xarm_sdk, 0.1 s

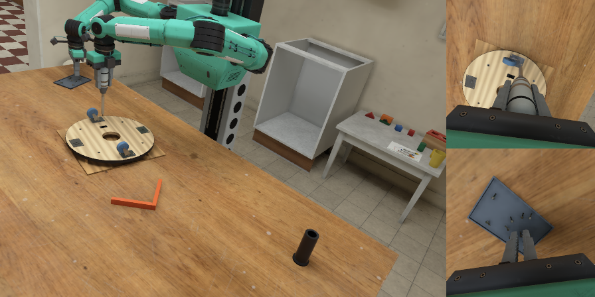R 431 -486 40, 0 1 -100, -35 -94 -1, 9. L 580 -54 188, 0 -1 -100, -100 0 0, 35. Base. Camera 1305 999 752, -71 -47 -52, -63 75 19
right.set_servo_cartesian([430.7, -485.7, 39.9, -179.3, 0.1, -20.2])
right.set_gripper_position(73)
left.set_servo_cartesian([579.5, -54.2, 188.0, 179.7, -0.5, -90.2])
left.set_gripper_position(270)
base.move(0.0, 0.0, 0.0)

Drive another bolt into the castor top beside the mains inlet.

right.set_servo_cartesian([430.7, -486.0, 36.6, -179.3, 0.1, -20.2])
right.set_gripper_position(75)
left.set_servo_cartesian([579.2, -52.9, 185.6, 179.7, -0.5, -90.2])
left.set_gripper_position(0)
base.move(-0.1, -0.1, 0.0)
